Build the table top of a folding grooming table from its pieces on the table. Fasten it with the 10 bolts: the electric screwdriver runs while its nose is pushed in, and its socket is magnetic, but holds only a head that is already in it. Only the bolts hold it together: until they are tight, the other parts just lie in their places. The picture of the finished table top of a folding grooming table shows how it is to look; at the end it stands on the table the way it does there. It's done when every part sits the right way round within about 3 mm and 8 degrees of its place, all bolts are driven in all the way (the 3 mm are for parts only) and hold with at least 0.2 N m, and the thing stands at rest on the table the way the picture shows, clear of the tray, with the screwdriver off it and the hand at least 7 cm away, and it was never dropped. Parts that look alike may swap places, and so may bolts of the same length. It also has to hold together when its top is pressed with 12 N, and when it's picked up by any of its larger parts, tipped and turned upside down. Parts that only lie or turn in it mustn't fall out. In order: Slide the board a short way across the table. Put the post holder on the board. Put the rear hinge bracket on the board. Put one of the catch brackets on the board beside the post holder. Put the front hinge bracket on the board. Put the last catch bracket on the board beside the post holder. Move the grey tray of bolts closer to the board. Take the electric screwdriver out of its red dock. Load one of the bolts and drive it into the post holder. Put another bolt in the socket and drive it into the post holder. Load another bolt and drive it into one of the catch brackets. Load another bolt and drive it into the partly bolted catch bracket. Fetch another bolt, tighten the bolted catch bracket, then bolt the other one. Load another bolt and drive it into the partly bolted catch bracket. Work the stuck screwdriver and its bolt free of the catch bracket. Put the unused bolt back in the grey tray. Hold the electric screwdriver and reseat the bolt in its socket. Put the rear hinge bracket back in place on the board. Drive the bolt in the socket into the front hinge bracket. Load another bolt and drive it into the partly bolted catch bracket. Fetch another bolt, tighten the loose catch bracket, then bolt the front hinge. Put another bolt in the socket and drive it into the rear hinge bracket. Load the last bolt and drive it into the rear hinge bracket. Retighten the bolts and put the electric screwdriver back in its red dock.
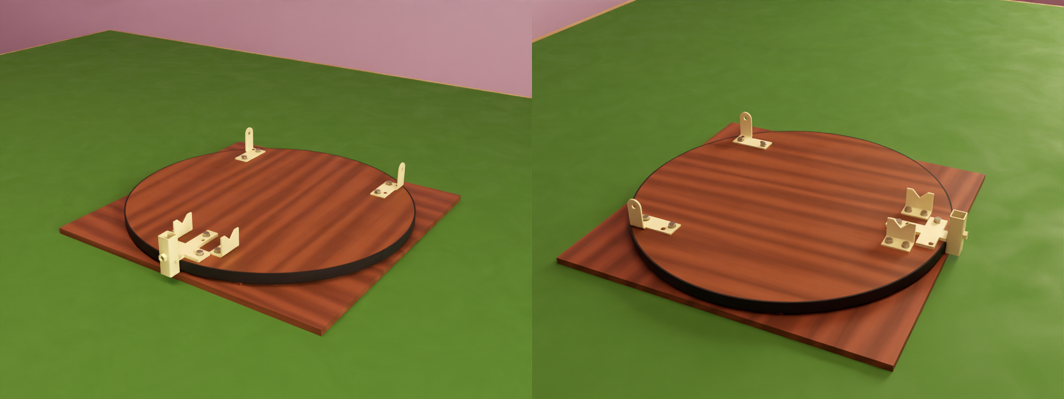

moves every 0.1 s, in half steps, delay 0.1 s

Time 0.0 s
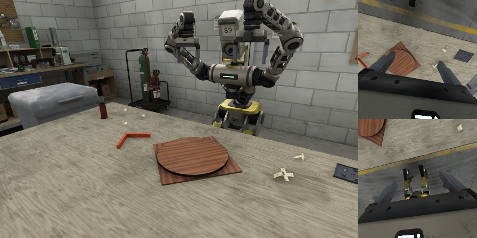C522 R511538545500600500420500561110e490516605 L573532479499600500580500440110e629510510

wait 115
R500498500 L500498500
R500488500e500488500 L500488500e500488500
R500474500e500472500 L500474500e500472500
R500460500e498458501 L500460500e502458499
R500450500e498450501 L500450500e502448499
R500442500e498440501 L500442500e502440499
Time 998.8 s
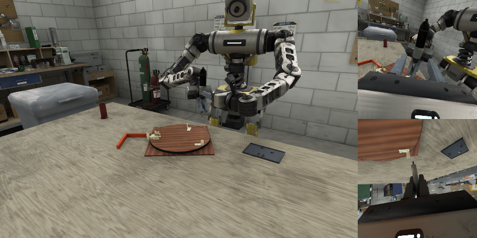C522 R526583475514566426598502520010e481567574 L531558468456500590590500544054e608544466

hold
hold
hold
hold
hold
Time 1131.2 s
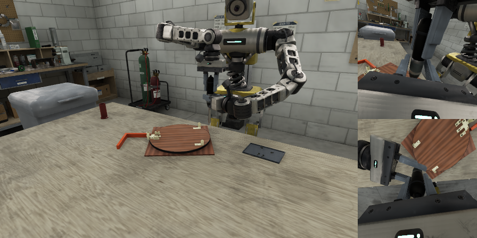C522 R532559477498600497413500549031e484499531 L530566481456500590590504544038e615550468

hold
hold
L502500499500500500503
L506500491
L510500480
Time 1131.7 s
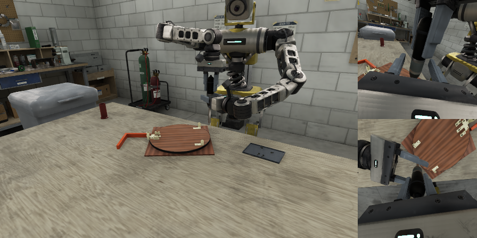C522 R532559477498600497413500549031e484499531 L530566481456500590590504544060e615550468

L516500464
L522500452
L524500448
L525500452
L518498464
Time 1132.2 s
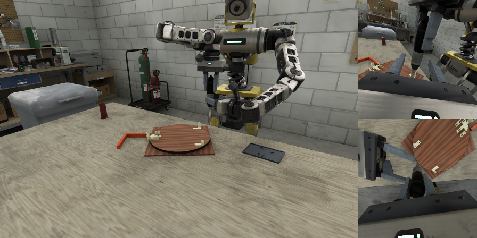C522 R532559477498600497413500549031e484499531 L535566471456500590590504544060e612548467

L511498477
L505498489
hold
hold
hold
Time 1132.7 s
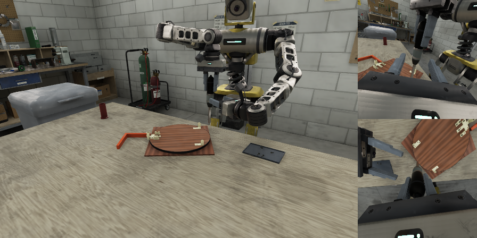C522 R532559477498600497413500549031e484499531 L538566465456500590590504544060e609545467

hold
hold
hold
hold
hold
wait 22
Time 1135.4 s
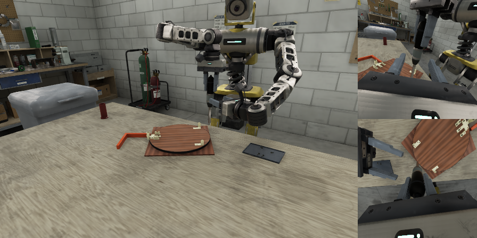C522 R532559477498600497413500549031e484499531 L538566465456500590590504544060e609545467

hold
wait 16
L500500500500500500491
L504502492
L507502482500500500471
L514502472
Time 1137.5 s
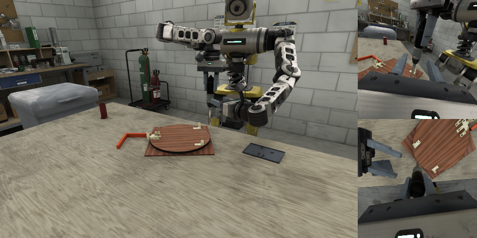C522 R532559477498600497413500549031e484499531 L538566464456500590590504544037e608545467

L514500475e462472503
hold
hold
hold
hold
hold
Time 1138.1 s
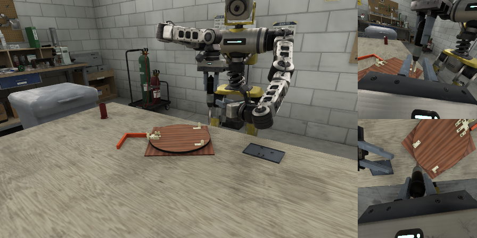C522 R532559477498600497413500549031e484499531 L540566460456500590590504544029e602541467

hold
hold
hold
hold
hold
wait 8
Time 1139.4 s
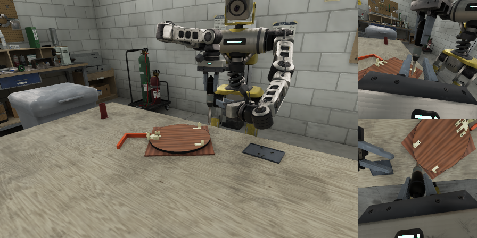C522 R532559477498600497413500549031e484499531 L540566460456500590590504544029e602541467

hold
hold
hold
hold
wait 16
L504502499498500497480
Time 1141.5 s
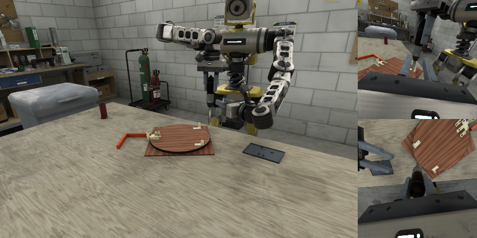C522 R532559477498600497413500549031e484499531 L540566460456500590590504544029e602541467

L510508497496500491500
L518516494491498481500
L529528492486496468500
R500496500 L539540489482494459500
R502494499 L546548489479492451500
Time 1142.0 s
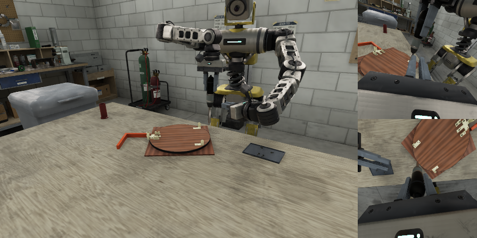C522 R532559477498600497413500549031e484499531 L545571459456516588588491546009e611540464

R498492497498500501500 L552550487477490448500
R490496493494500505500 L557550486475486449500
R477510485486500508500 L557550486475484449500
R462528478478500511500 L557550486473480450500
R455542476475500513500 L554550486473478453500
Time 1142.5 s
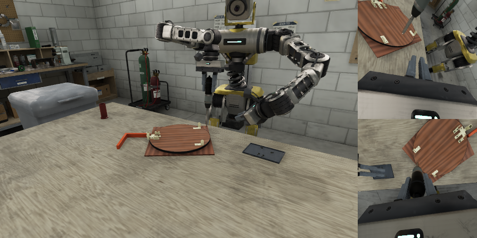C522 R529560474494599490413500549031e483498531 L559584455462554575571464561009e630534459

R459544478478500514500 L555548484471476454500
R469536481481500511500 L554546483473472456500
R481520487488500507500 L556544482471470457500
R490508493495500504500 L556544482469468461500
L556546482468468464500e535470504
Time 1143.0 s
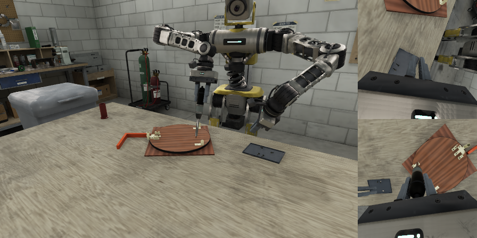C522 R520569470485595474413500549031e480502534 L574597450475584549536461585009e644526459

L559546482467466465500
L559544482466464468500
L557540483466464470500
L551534482467466475500
L544528483470470480500
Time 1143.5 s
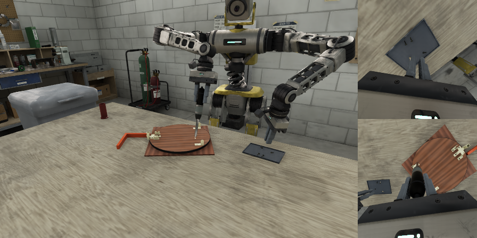C522 R520570469484595474413499549031e480502534 L589609446492599515497485599009e652520461

L532522489478478487500
L521514495487486492500
hold
L503502500
hold
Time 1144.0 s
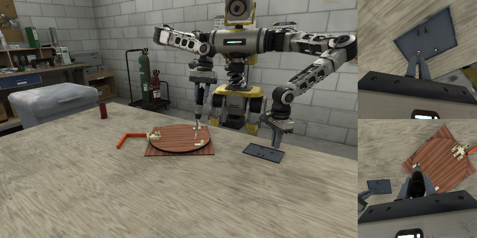C522 R520570469484595474413499549031e480502534 L596613444500600500482500598009e654519461

hold
hold
hold
hold
hold
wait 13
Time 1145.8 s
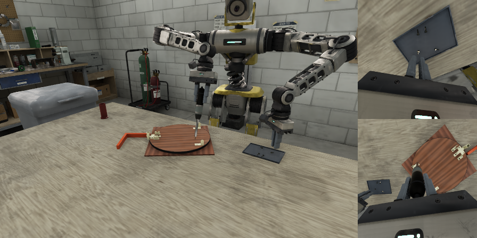C522 R520570469484595474413499549031e480502534 L596613444500600500482499598009e654519461

R501502502 L500506500
R502510503 L500516500
R504518505 L500524500502500499500
R502522506 L499528498
R501522504 L497526500
R500518503e502502496 L500520500500500500503
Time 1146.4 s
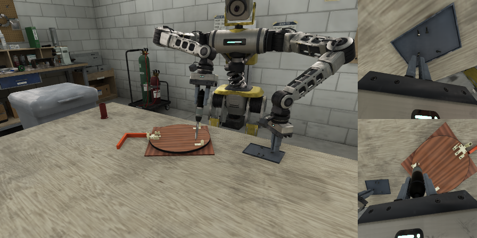C522 R521573470484595474413499549031e480504534 L595618443500600501482499598009e652522461

R501512502 L500510500500500500503
R500508500 L500504500500500500488
R500508500
hold
R500500500
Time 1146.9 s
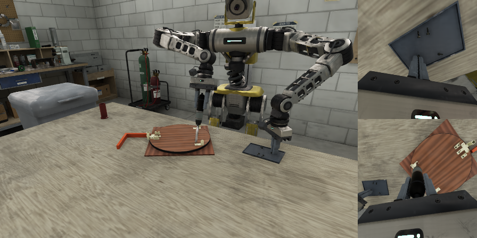C522 R521577471484595474413499549031e480505533 L595620443500600501482499598002e651522461

hold
hold
hold
hold
hold
hold
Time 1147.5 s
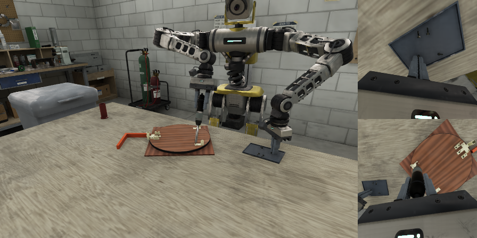C522 R521577471484595474413499549031e480505533 L595620443500600501482499598002e651522461

hold
R500500500
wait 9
L501500502
R501502502 L501496502
L500486500
R500502500 L498474501
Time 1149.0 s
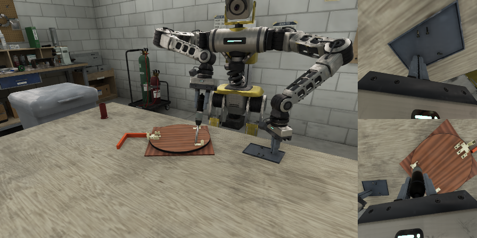C522 R521577471484595474413499549031e480505533 L595620444500600501482499598002e651522461

R497504500 L494466505500502507500
L490466510502504516500
L480470517505508531500
L470476527507512544500
L465482533508514556500
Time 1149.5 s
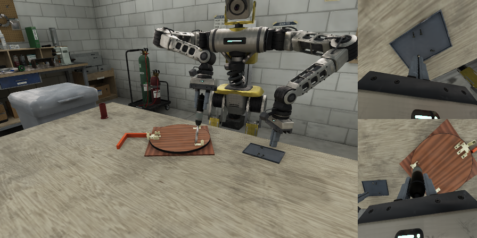C522 R521577471484595473413499549031e480505533 L593612446488599503486495599002e658519463

L462482535508516561500
L462480535506514562500
L462478535503512562500
L463478534502512560500
L465478530499512560500
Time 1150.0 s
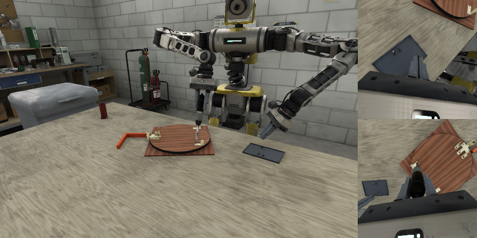C522 R521577471484595473413499549031e480505533 L583606455440579513504487599002e672524472

L468478531499510560500
L469476532499508563500
L466474532496506562500
L462476530496504555500
L459480525497502544500
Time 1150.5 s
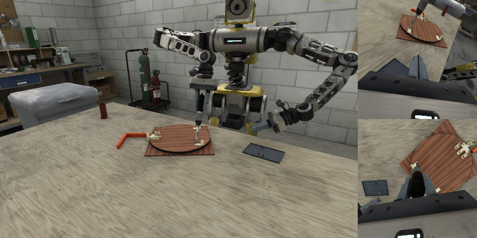C522 R521577471484595473413499549031e480505533 L574600464409537519518494598002e677538481

L455484520498502528500
L461490514499502513500
L469494508e486512491
L481498504500500500500
hold
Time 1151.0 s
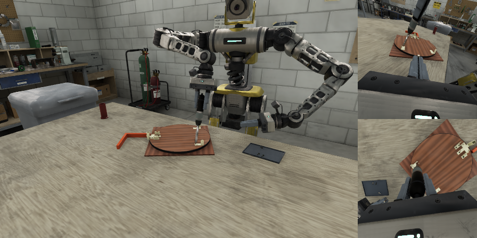C522 R521577471484595473413499549031e480505533 L564597468403515520520500598002e672549483

hold
L500500500
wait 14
R499502498
R499500498
R500498500
hold
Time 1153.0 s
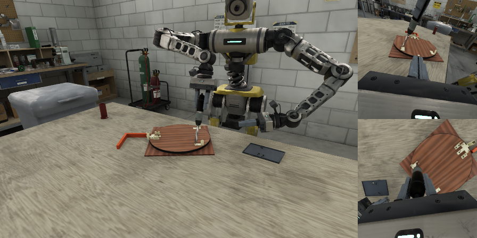C522 R521577471484595474413499549031e480505533 L563597469403516520520500598002e672549483

R501498502
R502498503
R504500505
R502500503502500499500
R500500500503500498500
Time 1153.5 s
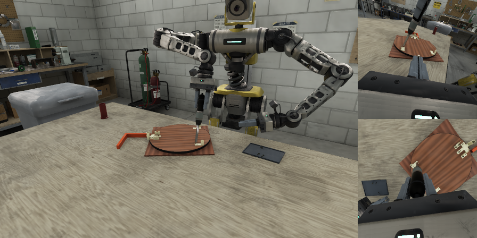C522 R521577471484595474413499549031e480505533 L563597469403516520520500598002e672549483

R494496492508500494500
R491496484514500492500
R486496473519500489500
R482496469522500486500
R481494467522500486500
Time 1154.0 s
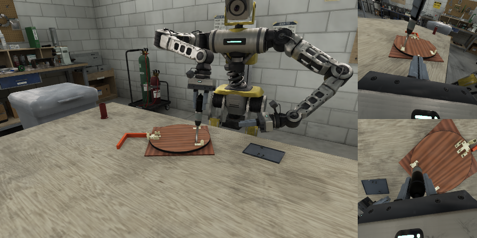C522 R519577468490598483413499549031e481506532 L563597469403516520520500598002e672549483

R484496472519500489500
R487496479514500492500
R489498485508500494500
R494498492505500496500
hold
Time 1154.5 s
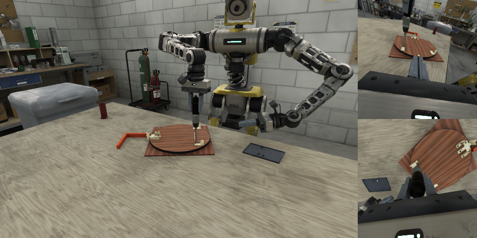C522 R515577461500600499413500549031e487510527 L563597469403516520520500598002e672549483

R500498500
hold
hold
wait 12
R500500500
R500504500
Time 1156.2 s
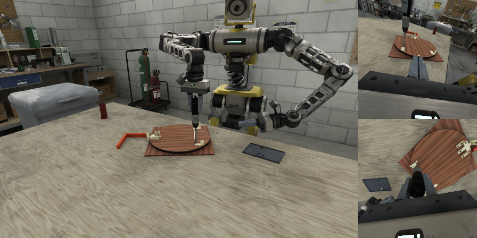C522 R514577461500600500413500549031e487510527 L563597469403516520520500598002e672549483

R500506500
R502506499
R502510499
hold
R499508498
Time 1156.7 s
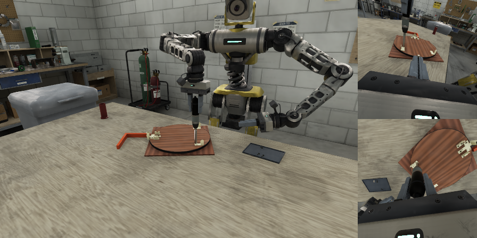C522 R515577461500600501413500549031e488511526 L563597469403516520520500598002e672549483

hold
hold
hold
R500508500
R501508502
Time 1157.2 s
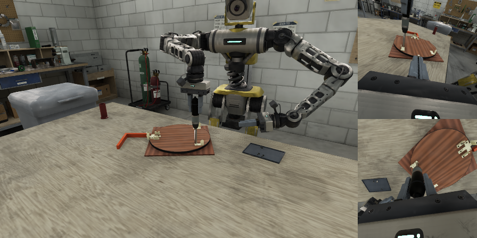C522 R515577461500600501413500549031e488511526 L563597469403516520520500598002e672549483

hold
R500508503
R498508501
hold
R497508500
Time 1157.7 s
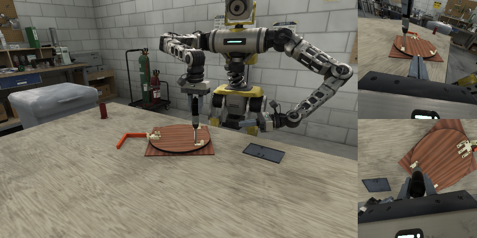C522 R515578461500600500413500549031e487511526 L563597469403516520520500598002e672549483

hold
R499510498
R500510500
hold
R500510500
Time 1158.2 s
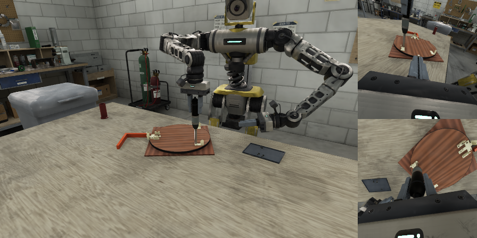C522 R514578461501600500413500549031e487511526 L563597469403516520520500598002e672549483

hold
hold
hold
hold
R498510501
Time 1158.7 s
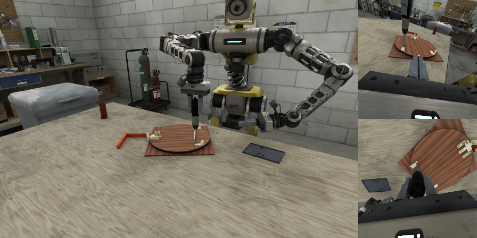C522 R515578461500600500413500549031e488511526 L563597469403516520520500598002e672549483

hold
hold
hold
hold
hold
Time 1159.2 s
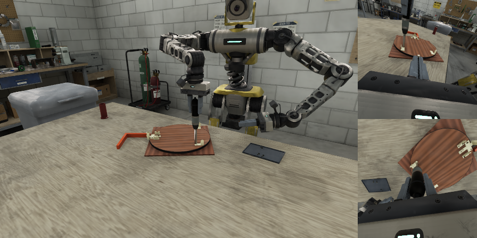C522 R514578461501600500413500549031e487511526 L563597469403516520520500598002e672549483

hold
hold
hold
hold
hold
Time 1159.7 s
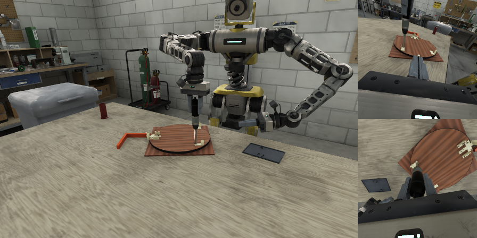C522 R514578461501600500413500549031e487511526 L563597469403516520520500598002e672549483

hold
hold
hold
R497506500
R499502498
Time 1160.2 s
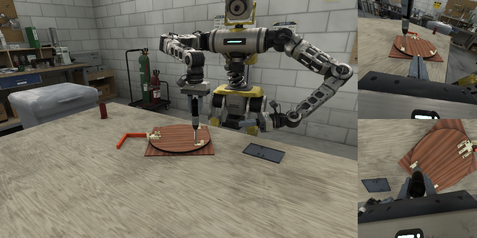C522 R515578461500600500413500549031e487511526 L563597469403516520520500598002e672549483

R499498498
R500498500
R498498501
hold
hold
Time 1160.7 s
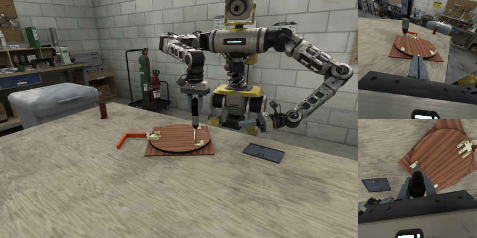C522 R514578461501600500413501549031e487511526 L563597469403516520520500598002e672549483

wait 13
R500494500
R500488500
R502474499
R507460500
R525454504
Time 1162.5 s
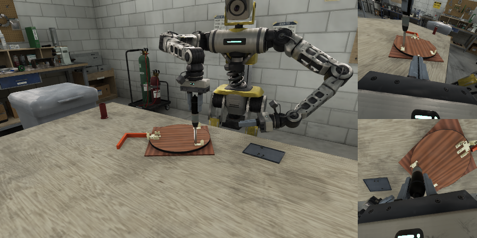C522 R514574461500600500413500549031e487510527 L563597469403516520520500598002e672549483

R542450507
R560452508
R574454510
R584456513
R588454515e537468483
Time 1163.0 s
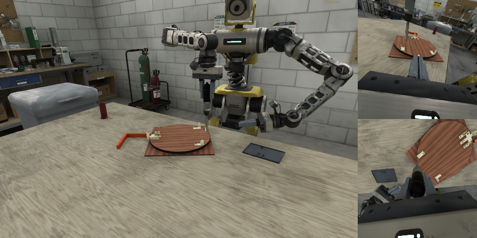C522 R529562463500600500413500549031e491503525 L563597469403516520520500598002e672549483

R585456515
R585458515
R581464513
R575472512
R566484509
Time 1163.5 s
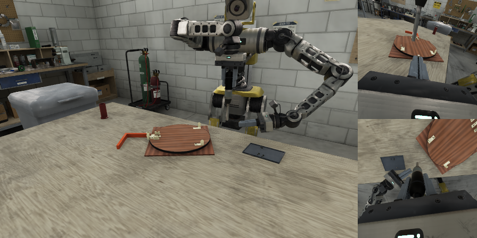C522 R551552466500600500413500549031e502496520 L563597469403516520520500598002e672549483

R558492508
R542498507
R528500504
hold
R503498500
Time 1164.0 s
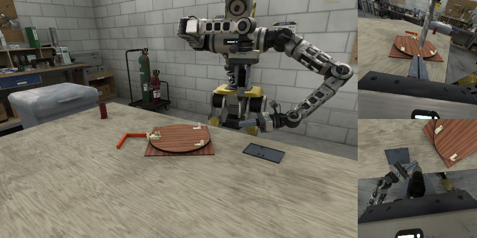C522 R563551468500600500413500549031e510495517 L563597469403516520520500598002e672549483

hold
hold
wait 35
R500502500
R500506500
R498512501
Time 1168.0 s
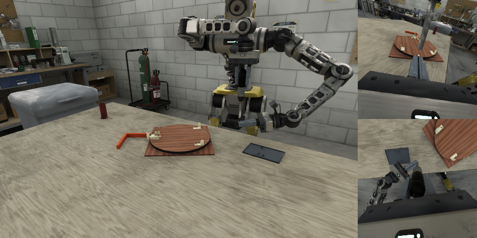C522 R563551468500600500413500549031e510495517 L563597469403516520520500598002e672549483

R500514503
R500516503
R500514500
R500512500
R500510500
